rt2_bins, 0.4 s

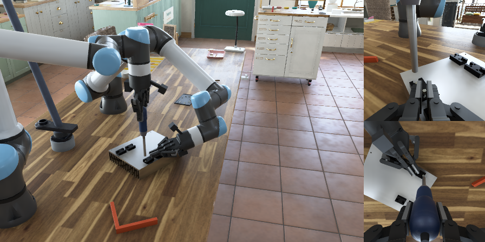R 422 -109 264, 0 -2 -100, 0 -100 2, 34. L 457 -75 77, -83 -49 -27, -51 86 -1, 6. Camera 802 -1122 781, -20 87 -46, 97 22 0

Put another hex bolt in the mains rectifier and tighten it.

0 128 128 128 128 128 128 183 128 128 128 128 128 128 235
